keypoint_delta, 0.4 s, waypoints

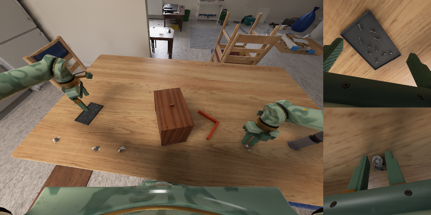R 436 544 178, -6 97 -25, 98 1 -21, 27. L -414 457 377, 0 100 0, 38 0 -93, 108. Base. Head 0 54. Camera 566, 0 81 59, 100 0 0

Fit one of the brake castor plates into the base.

R499509497500501501500501501 L500500500 B500500500 E500499
